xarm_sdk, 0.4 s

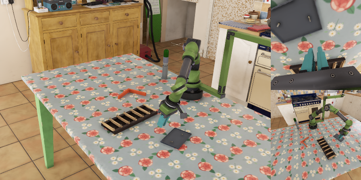R 459 262 80, 12 -30 -94, 98 21 6, 13. Camera 1245 1129 814, -53 -73 -43, -82 58 2
arm.set_servo_cartesian([459.2, 262.2, 79.8, 176.3, 18.8, 100.9])
arm.set_gripper_position(119)

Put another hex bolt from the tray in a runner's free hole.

arm.set_servo_cartesian([448.6, 323.5, 44.2, 179.6, 29.3, 105.4])
